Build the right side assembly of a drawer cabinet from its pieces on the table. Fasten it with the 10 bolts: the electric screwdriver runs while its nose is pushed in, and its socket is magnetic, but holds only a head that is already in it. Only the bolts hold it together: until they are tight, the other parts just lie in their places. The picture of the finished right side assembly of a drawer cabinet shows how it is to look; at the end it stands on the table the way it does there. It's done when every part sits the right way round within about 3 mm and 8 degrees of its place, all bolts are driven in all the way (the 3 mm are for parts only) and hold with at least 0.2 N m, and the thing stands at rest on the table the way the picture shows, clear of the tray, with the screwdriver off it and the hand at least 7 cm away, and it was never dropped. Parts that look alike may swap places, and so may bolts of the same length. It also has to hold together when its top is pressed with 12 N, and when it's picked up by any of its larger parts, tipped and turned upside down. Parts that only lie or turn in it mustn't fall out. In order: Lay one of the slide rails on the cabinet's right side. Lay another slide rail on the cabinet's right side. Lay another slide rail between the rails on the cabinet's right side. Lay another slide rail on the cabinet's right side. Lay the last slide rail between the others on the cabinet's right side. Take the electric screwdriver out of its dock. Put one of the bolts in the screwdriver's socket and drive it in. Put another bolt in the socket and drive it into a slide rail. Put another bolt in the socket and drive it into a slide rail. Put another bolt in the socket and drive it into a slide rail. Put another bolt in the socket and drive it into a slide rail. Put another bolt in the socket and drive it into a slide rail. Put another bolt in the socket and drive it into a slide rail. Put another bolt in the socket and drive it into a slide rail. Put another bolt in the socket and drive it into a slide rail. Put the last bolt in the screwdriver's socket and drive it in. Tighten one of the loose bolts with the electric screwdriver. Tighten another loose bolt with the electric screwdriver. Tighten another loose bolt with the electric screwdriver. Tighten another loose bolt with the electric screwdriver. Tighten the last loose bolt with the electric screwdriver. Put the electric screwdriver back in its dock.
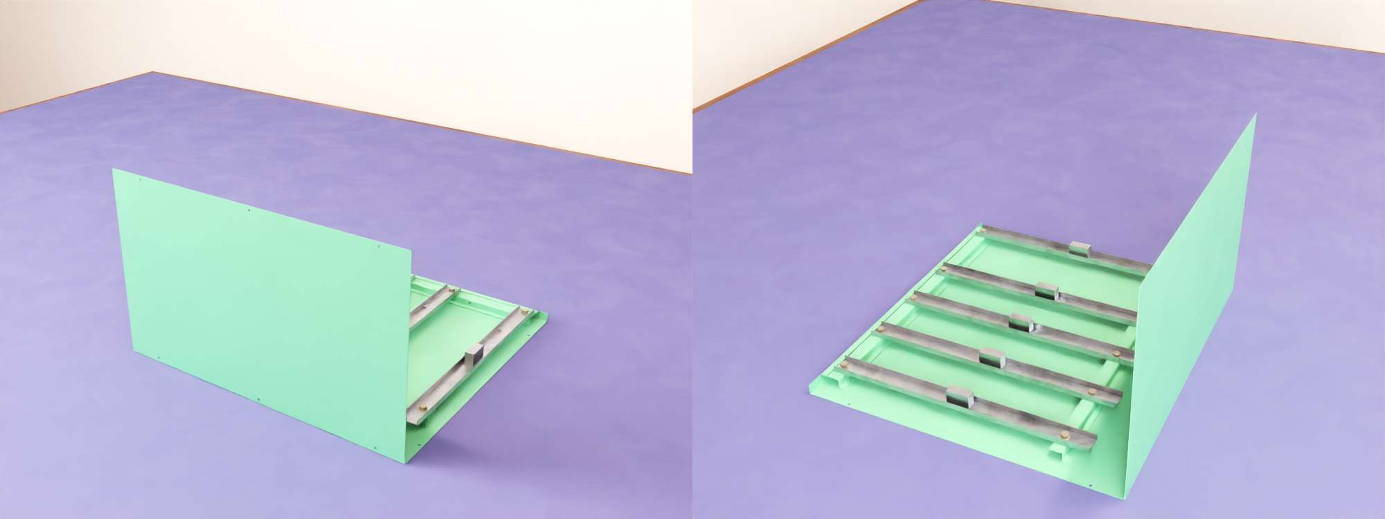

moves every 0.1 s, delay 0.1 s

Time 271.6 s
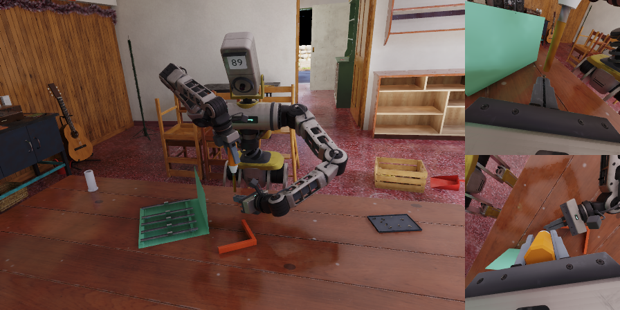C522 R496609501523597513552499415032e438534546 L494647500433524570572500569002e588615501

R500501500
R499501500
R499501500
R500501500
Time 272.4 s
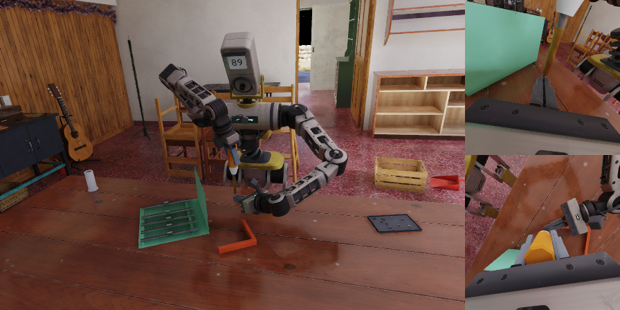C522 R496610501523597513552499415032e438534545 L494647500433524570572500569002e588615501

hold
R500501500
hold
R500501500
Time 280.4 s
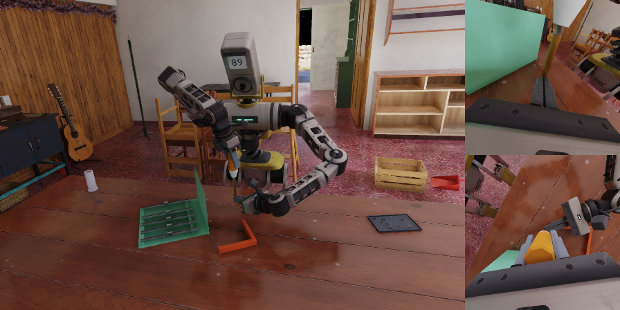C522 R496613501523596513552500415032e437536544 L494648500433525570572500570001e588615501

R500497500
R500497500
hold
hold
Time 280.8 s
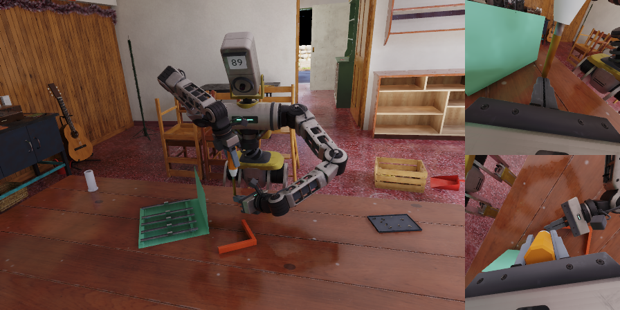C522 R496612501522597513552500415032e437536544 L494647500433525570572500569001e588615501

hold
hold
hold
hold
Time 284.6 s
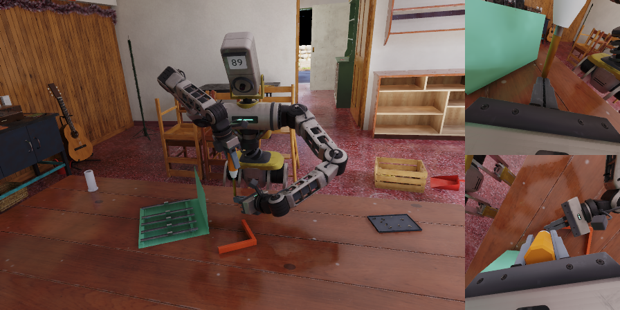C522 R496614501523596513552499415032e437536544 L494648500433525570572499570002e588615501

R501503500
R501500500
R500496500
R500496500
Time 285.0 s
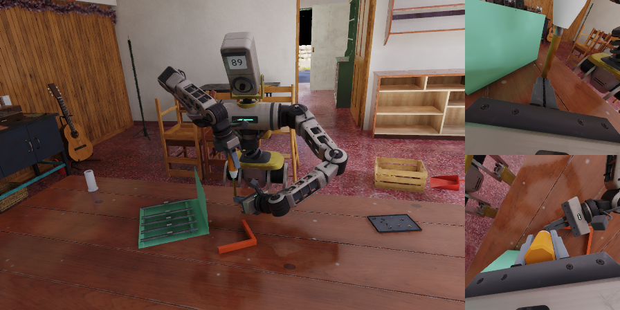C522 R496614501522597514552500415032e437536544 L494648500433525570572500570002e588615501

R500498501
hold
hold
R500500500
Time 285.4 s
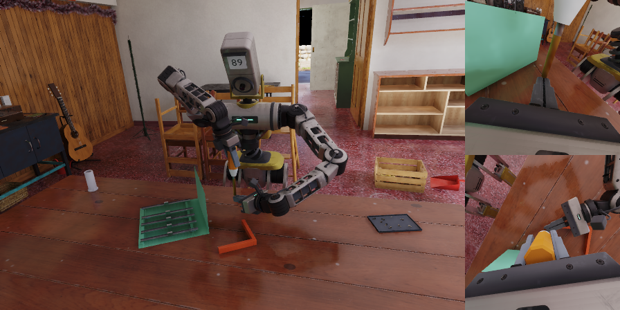C522 R496612501522597513552500415032e437536544 L494647500433524570572500569002e588615501

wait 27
R500501500
R500503500
R500505500
R500506500
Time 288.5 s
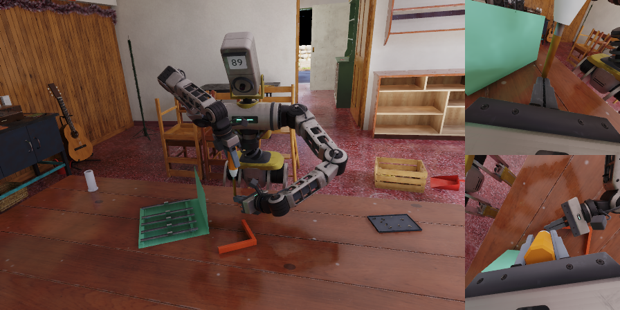C522 R496613501523597513552500415032e437536544 L494648500433525570572500570002e588615501

R500506500
R500505500
hold
hold
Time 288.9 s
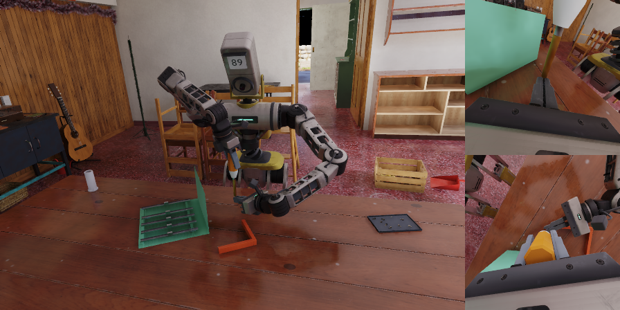C522 R496614501523596513552500415032e437536544 L494648500433525570572500570002e588615501

R501501500
R501497500
R500495500
R500497501
hold
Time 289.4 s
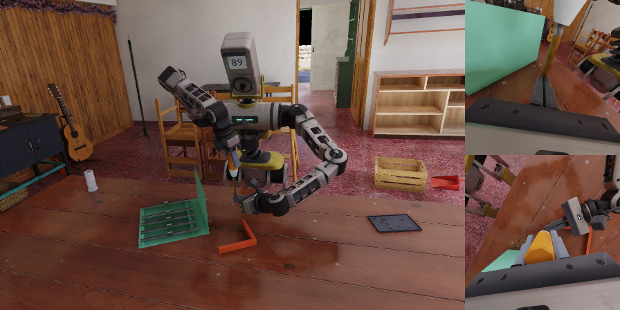C522 R496612501522597514552500415032e437536544 L494647500433525570572500569002e588615501

hold
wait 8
L500500500
hold
hold
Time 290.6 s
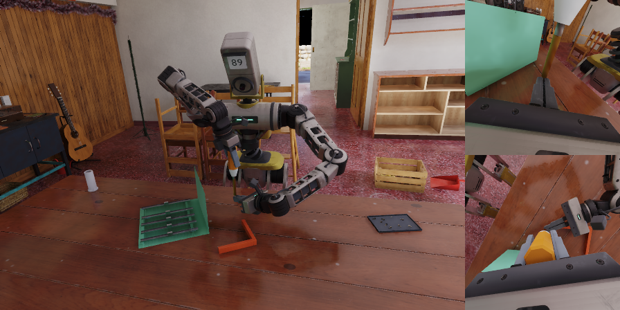C522 R496612501522597513552499415032e437536544 L494647500433524570572500569002e588615501

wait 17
R500500500
R500502500
R500504500
R500506500
R500507500
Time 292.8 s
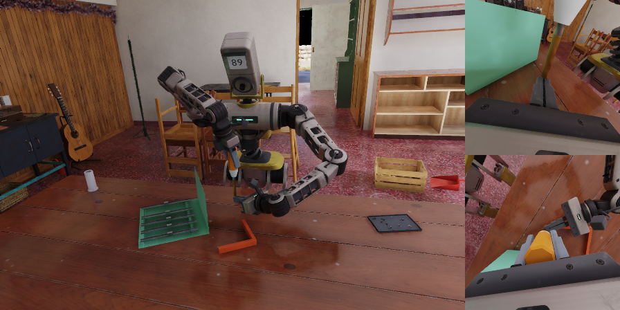C522 R496613501522597513552500415032e437536544 L494648500433525570572500570002e588615501

hold
R500504500
hold
R500502500
R500498500
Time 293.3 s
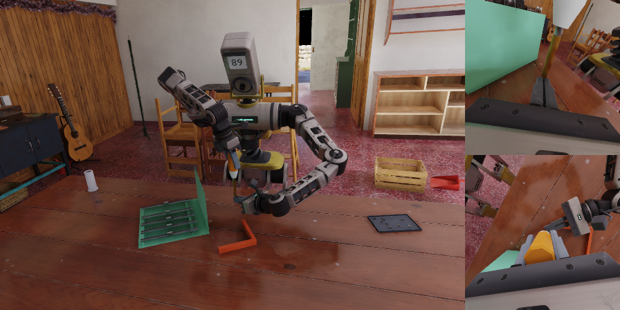C522 R496614501522597514552500415032e437537544 L494648500433525570572500570002e588615501

R500495500
R500496501
hold
hold
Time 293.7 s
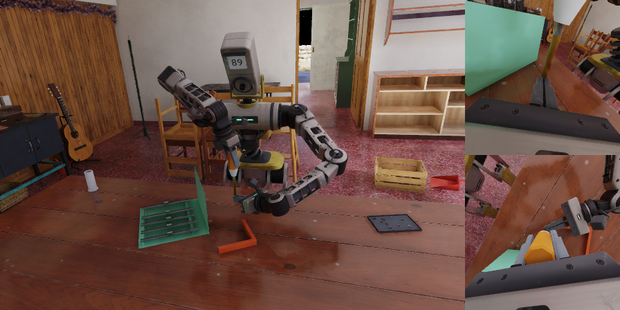C522 R496612501522597513552500415032e437536544 L494647500433524570572500569002e588615501

hold
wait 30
R500497500
R500492501
R500489501
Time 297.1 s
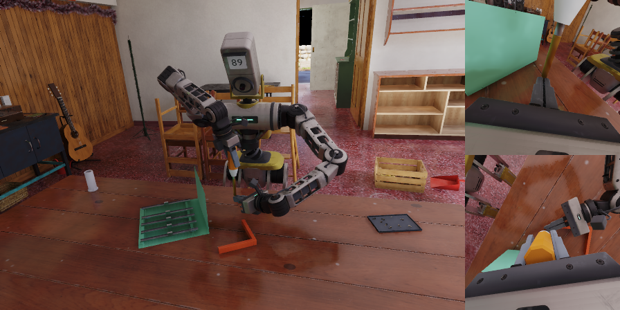C522 R496612501522597513552500415032e437536544 L494647500433524570572500569002e588615501

R501489501
R501492500
R500495500
hold
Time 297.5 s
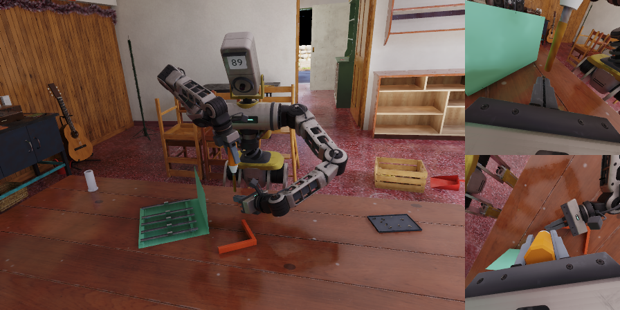C522 R496609501522597513552499415032e437535545 L494647500433524570572500569002e588615501

hold
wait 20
R500500500
R500501500
R500502500
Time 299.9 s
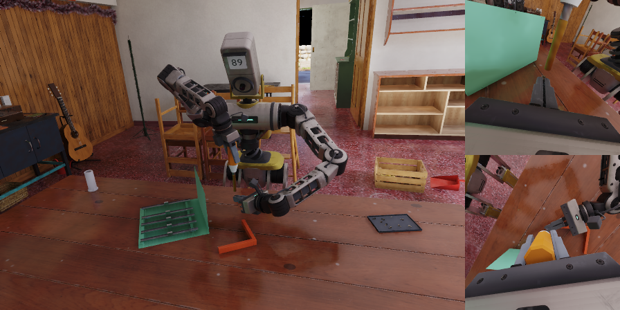C522 R496608501523597513552499415032e437535546 L494647500433524570572500569002e588615501

R500502500
hold
R500500500
R500500499
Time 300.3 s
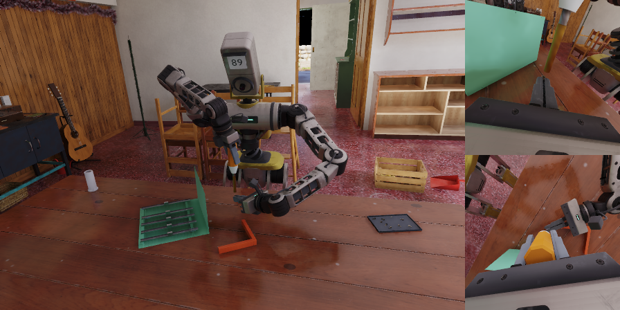C522 R496609501523597513552499415032e437535545 L494647500433524570572500569002e588615501

hold
R500500500
R500500500
R500501500
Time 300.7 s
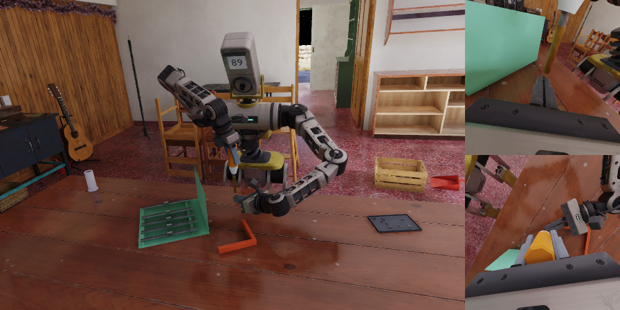C522 R496610501523597513552499415032e437535545 L494647500433524570572500569002e588615501

hold
hold
hold
R499500500
R499501500
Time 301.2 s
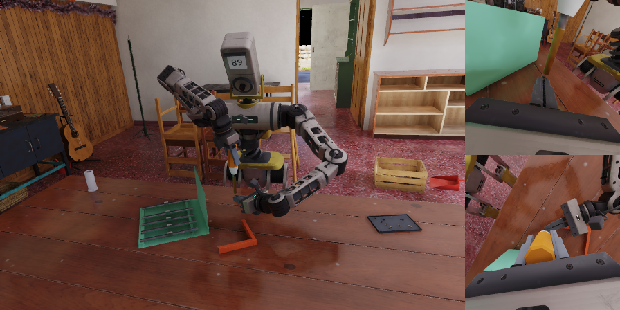C522 R496610501523597513552499415032e437535545 L494647500433524570572500569002e588615501

hold
hold
R500500500
hold
R500500500
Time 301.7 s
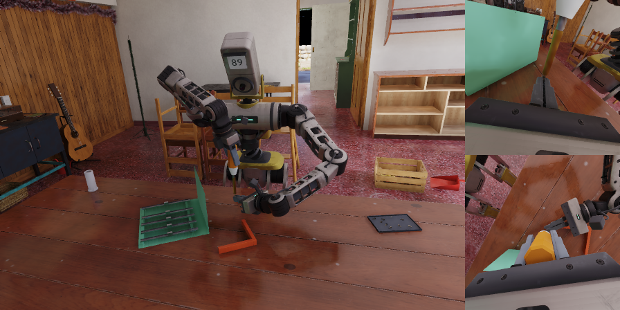C522 R496611501523597513552499415032e437536545 L494647500433524570572500569002e588615501

R500500500
hold
R500500500
R500500500
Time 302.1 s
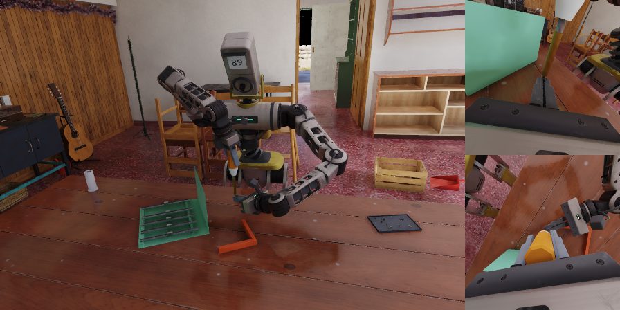C522 R496611501523597513552499415032e437536544 L494647500433524570572500569002e588615501

R500501500
hold
hold
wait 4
Re479523488
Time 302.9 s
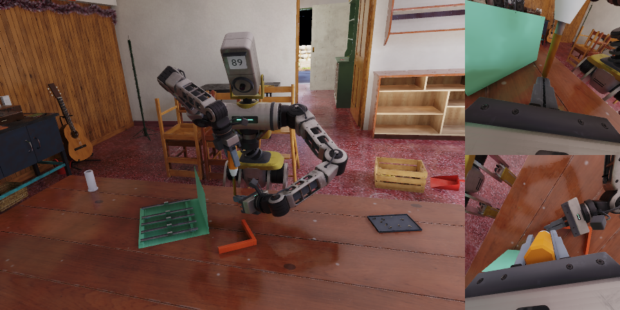C522 R496612501523597513552499415032e437536544 L494647500433524570572500569002e588615501

hold
R498499499500501500500
hold
R501499500
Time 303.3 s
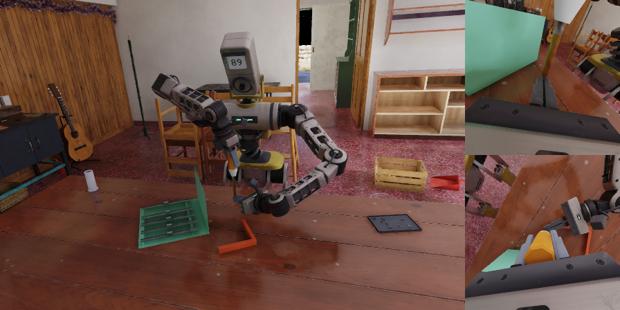C522 R496612501523597513552500415032e431542541 L494647500433524570572500569002e588615501

hold
hold
hold
hold
hold
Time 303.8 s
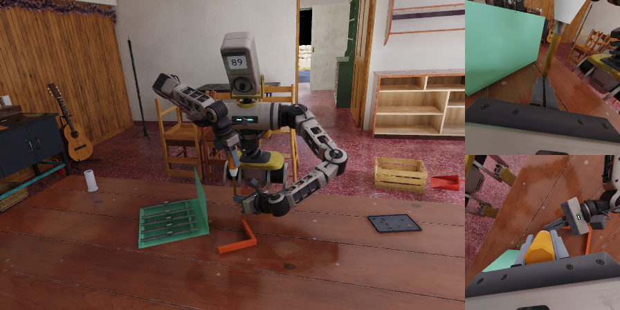C522 R496612501522597513552500415032e432542541 L494647500433524570572500569002e588615501

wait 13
R501499500
hold
hold
hold
hold
hold
Re497504499
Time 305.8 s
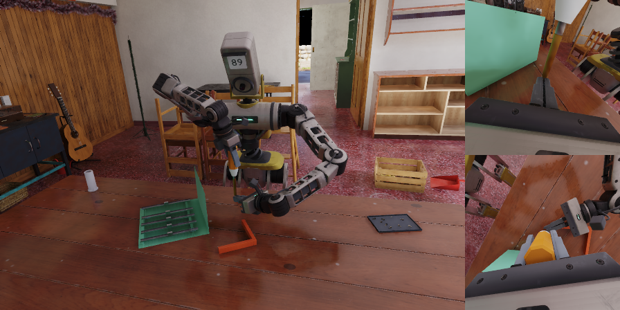C522 R496612501522597513552500415032e432542541 L494647500433524570572500569002e588615501

hold
hold
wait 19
R499500500
hold
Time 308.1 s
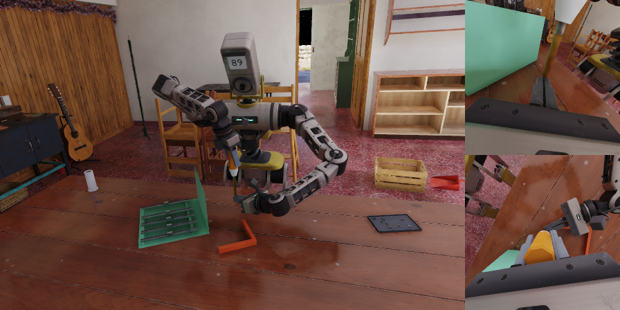C522 R496612501522597513552500415032e431543541 L494647500433524570572500569002e588615501

R499500499
hold
hold
hold
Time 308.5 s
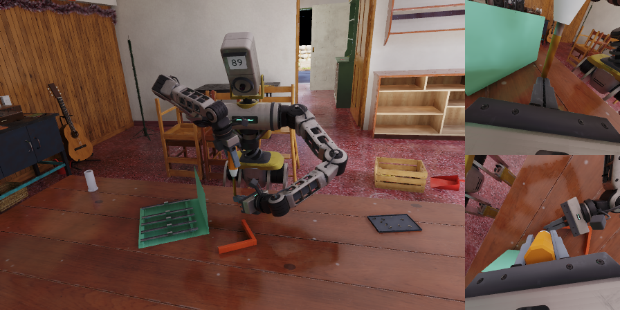C522 R496612501522597513552500415032e431543541 L494647500433524570572500570002e588615501

hold
hold
Re497503499
hold
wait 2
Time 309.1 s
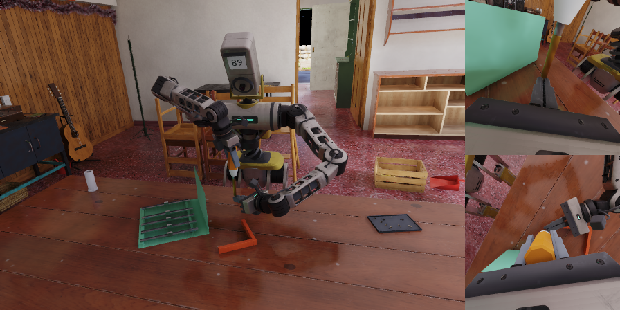C522 R496612501522597513552500415032e430544540 L494647500433524570572500570002e588615501

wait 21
R500501500
R500503501
R500505501
R500505500499500500500
hold
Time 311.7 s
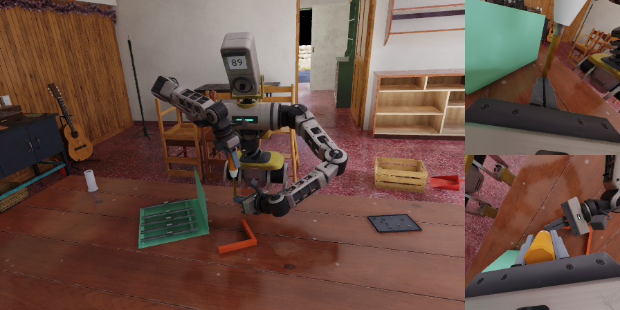C522 R496613501522597513552500414032e430544540 L494648500433525570572500570002e588615501

hold
R500503499
hold
R501500500
R500496500
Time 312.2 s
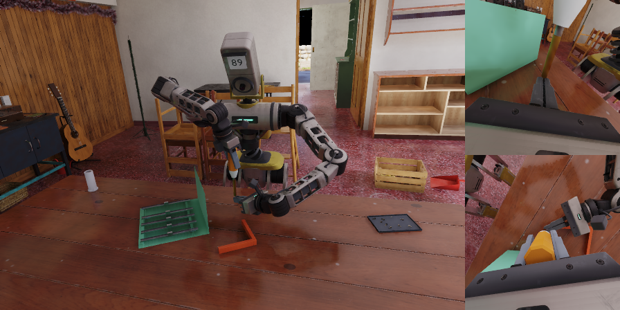C522 R496614501522597514552500414032e430544540 L494648499433525570572500570002e588615501

R500496500
R500498500
hold
hold
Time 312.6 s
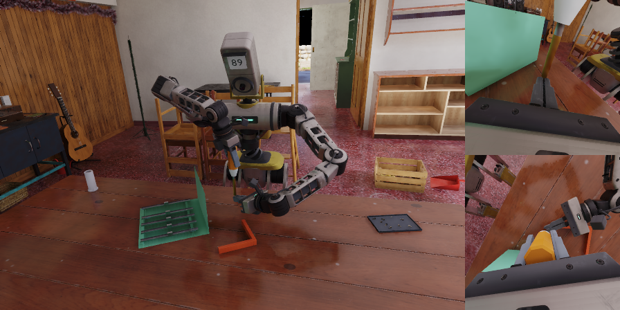C522 R496612501522597513552500415032e430544540 L494647500433524570572500569002e588615501

hold
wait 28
R500502500
R500504500
R500506500
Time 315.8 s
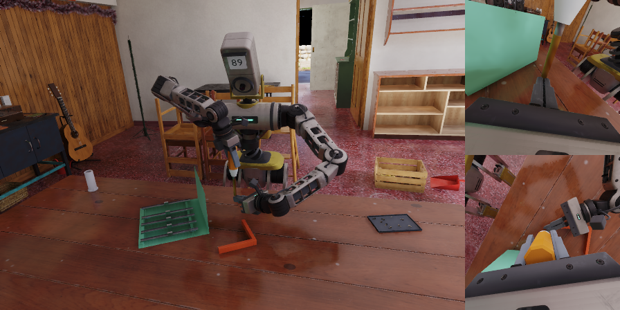C522 R496613501522597513552499415032e430544540 L494648500433525570572500570002e588615501

R500506500
hold
hold
R500502499
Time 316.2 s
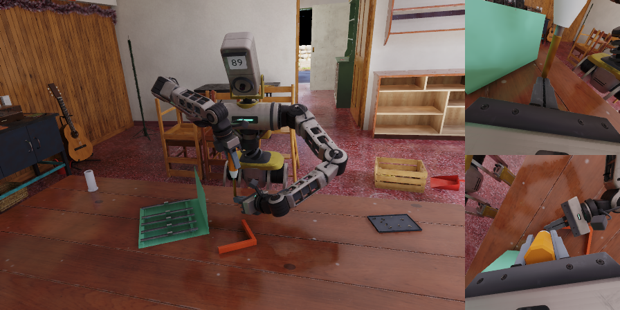C522 R496614501522597513552500414032e430544540 L494648500433525570572500570002e588615501

hold
R500499499
R500496500
R500496500
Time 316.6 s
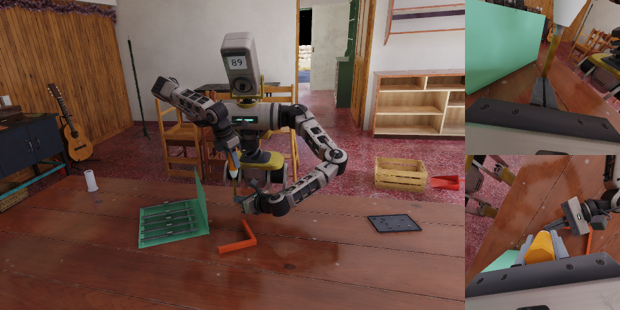C522 R496613501522597514552500415032e430544540 L494648499433525570572500570002e588615501

hold
hold
hold
hold
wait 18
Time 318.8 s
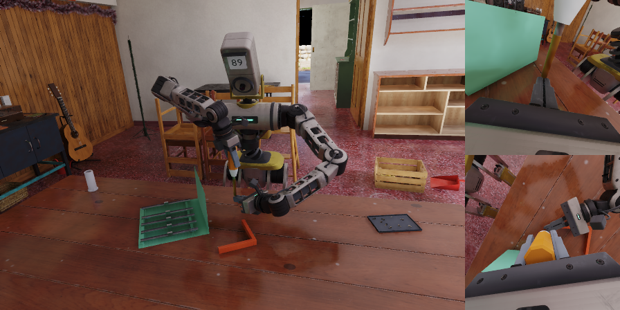C522 R496612501522597513552500415032e430544540 L494647500433524570572500570002e588615501

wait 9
R500501500
R500504500
R500506500
R500506500
R500505500
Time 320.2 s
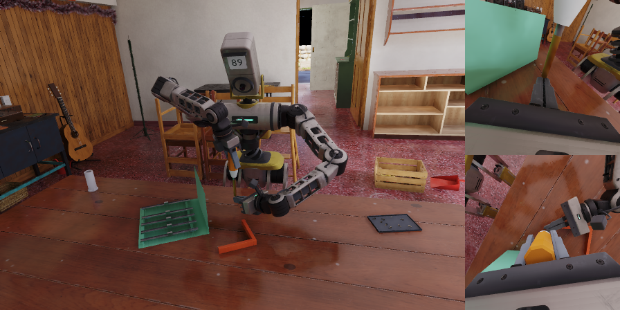C522 R496614501522597513552500414032e430544540 L494648500433525570572500570002e588615501

hold
hold
R500502499
R500499500
R500496500
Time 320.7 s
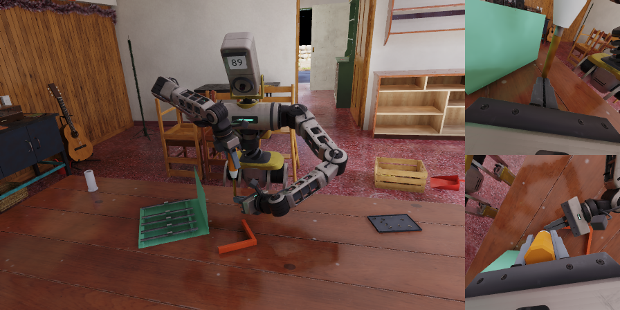C522 R496614501522597514552500414032e430545540 L494648499433525570572500570002e588615501

R500496500
R500498500
hold
hold
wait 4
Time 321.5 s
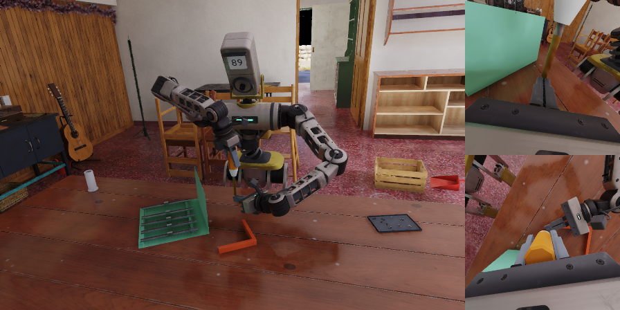C522 R496612501522597513552500415032e430544540 L494647500433524570572500570002e588615501

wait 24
R500500500
R500502500
R500505500
R499506500
R500506500
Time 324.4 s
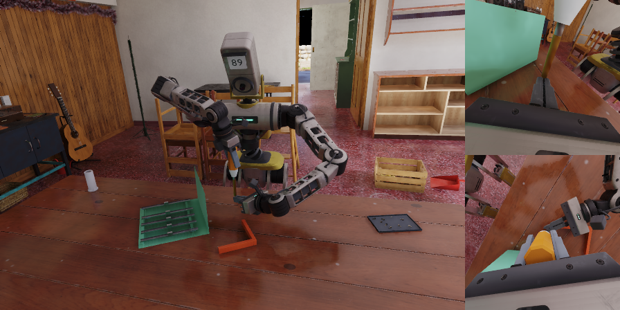C522 R496613501522597513552500415032e430544540 L494648500433525570572500570002e588615501

hold
hold
R500503499
R501501499
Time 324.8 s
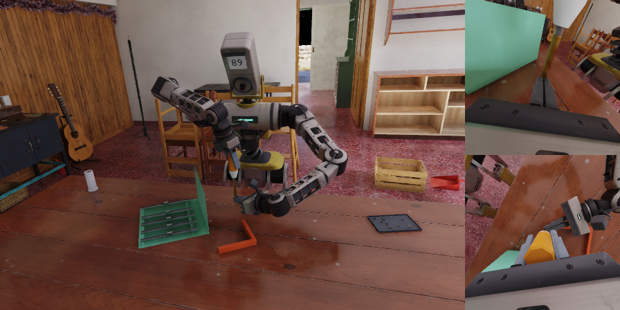C522 R496614501522597513552500414032e430545540 L494648500433525570572500570002e588615501

R501498500
R500495500
R500496500
hold
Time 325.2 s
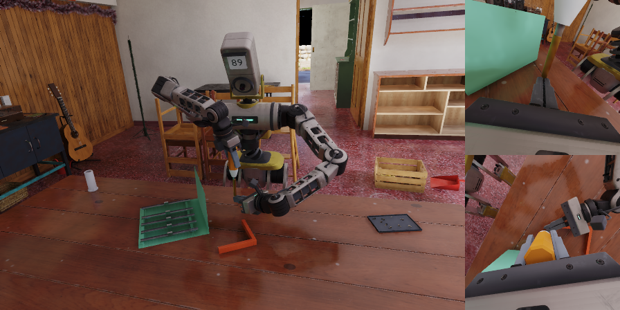C522 R496612501522597513552500415032e430544540 L494647500433525570572500570002e588615501

hold
hold
hold
hold
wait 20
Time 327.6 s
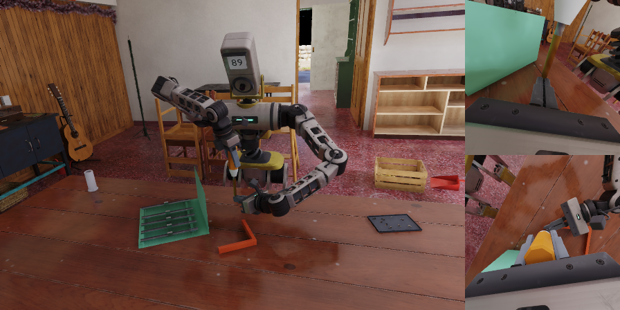C522 R496612501522597513552499415032e430544540 L494647500433524570572500570002e588615501

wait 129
R500498500
R500494501
R500489501
R500488501
R500489501 L500500500501500501500
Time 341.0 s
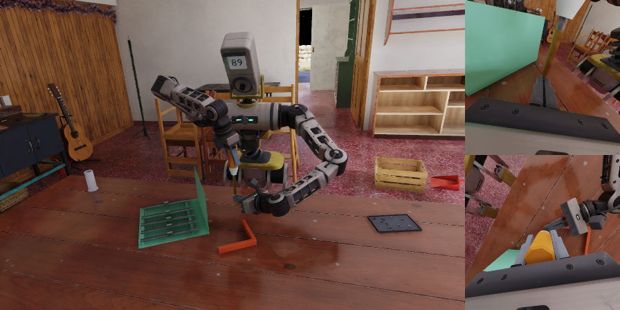C522 R496610501522597513552499415032e430543541 L494647500433524570572500569002e588615501

R500489501 L499497501505500505500
R500490501 L499495501509500509500
R500494501 L499494501511500511500
L499494501510500510500
